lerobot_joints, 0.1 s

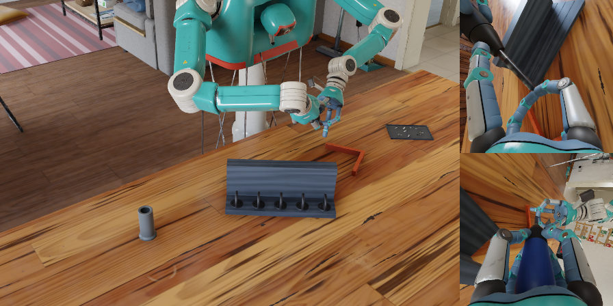R joints 39 47 -32 88 110 -86 -30, 433 -191 981, -25 74 -62, 53 64 55, 28, tips 0 -20 123, 20 0 122, 0 21 123, -22 0 122. L joints 60 26 -83 101 -147 32 -54, 400 -93 898, 27 -74 -62, -94 -35 1, 0, tips 0 5 110, 86 0 116, 0 -4 110, -86 0 116. Torso joints 511. Base. Camera 1240 -1269 1702, -62 57 -54, 68 73 0
{"right_j1.pos": 39.2, "right_j2.pos": 47.2, "right_j3.pos": -31.9, "right_j4.pos": 88.2, "right_j5.pos": 109.5, "right_j6.pos": -86.1, "right_j7.pos": -29.8, "right_grip.pos": 22, "right_thumb_x.pos": 0.0, "right_thumb_y.pos": -20.4, "right_thumb_z.pos": 123.3, "right_index_x.pos": 19.9, "right_index_y.pos": 0.0, "right_index_z.pos": 122.5, "right_middle_x.pos": 0.0, "right_middle_y.pos": 21.1, "right_middle_z.pos": 122.8, "right_ring_x.pos": -21.6, "right_ring_y.pos": 0.0, "right_ring_z.pos": 122.2, "left_j1.pos": 60.0, "left_j2.pos": 26.4, "left_j3.pos": -83.2, "left_j4.pos": 101.3, "left_j5.pos": -146.9, "left_j6.pos": 32.1, "left_j7.pos": -53.6, "left_grip.pos": 0, "left_thumb_x.pos": 0.0, "left_thumb_y.pos": 5.0, "left_thumb_z.pos": 110.4, "left_index_x.pos": 86.0, "left_index_y.pos": 0.0, "left_index_z.pos": 116.3, "left_middle_x.pos": 0.0, "left_middle_y.pos": -4.2, "left_middle_z.pos": 109.7, "left_ring_x.pos": -86.2, "left_ring_y.pos": 0.0, "left_ring_z.pos": 116.4, "t1.pos": 510.7, "forward.pos": 0.0, "left.pos": 0.0, "turn_left.pos": 0.0}

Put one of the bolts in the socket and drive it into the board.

{"right_j1.pos": 39.0, "right_j2.pos": 46.4, "right_j3.pos": -31.0, "right_j4.pos": 88.2, "right_j5.pos": 108.6, "right_j6.pos": -87.0, "right_j7.pos": -39.7, "right_grip.pos": 10, "right_thumb_x.pos": 1.0, "right_thumb_y.pos": 10.6, "right_thumb_z.pos": 102.3, "right_index_x.pos": -21.9, "right_index_y.pos": -2.0, "right_index_z.pos": 84.0, "right_middle_x.pos": 3.0, "right_middle_y.pos": -19.9, "right_middle_z.pos": 88.8, "right_ring_x.pos": 18.6, "right_ring_y.pos": -2.0, "right_ring_z.pos": 88.2, "left_j1.pos": 60.0, "left_j2.pos": 26.3, "left_j3.pos": -83.2, "left_j4.pos": 101.3, "left_j5.pos": -146.9, "left_j6.pos": 32.1, "left_j7.pos": -53.6, "left_grip.pos": 0, "left_thumb_x.pos": 0.0, "left_thumb_y.pos": 3.8, "left_thumb_z.pos": 109.7, "left_index_x.pos": 85.8, "left_index_y.pos": 0.0, "left_index_z.pos": 116.6, "left_middle_x.pos": 0.0, "left_middle_y.pos": -2.4, "left_middle_z.pos": 108.5, "left_ring_x.pos": -86.1, "left_ring_y.pos": 0.0, "left_ring_z.pos": 116.5, "t1.pos": 510.8, "forward.pos": 0.1, "left.pos": 0.0, "turn_left.pos": 0.0}
